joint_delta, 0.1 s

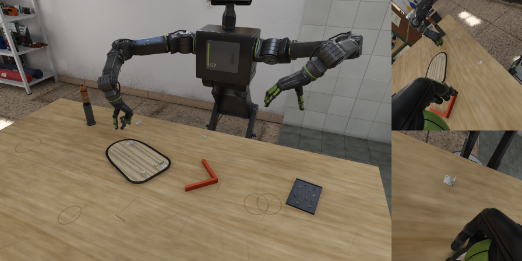R joints 84 60 -96 84 -78 84 51, 471 -369 64, 38 -13 -92, -79 47 -39, 4, tips 15 33 125, 15 60 126, 6 44 75, -10 40 66, -21 39 59. L joints 135 71 -126 93 -41 84 109, 401 333 282, 0 0 -100, -1 100 0, 96, tips 15 12 123, 21 -106 124, 4 -106 125, -13 -107 122, -28 -104 102. Torso joints 365. Base. Camera 1333 367 728, -78 -32 -54, -38 93 0

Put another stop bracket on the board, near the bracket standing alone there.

R500536486578459516349501t500500500i500500500m500500500r500500500l500500500 L496502498502498495497500t500500500m500500500 T504 B500500500
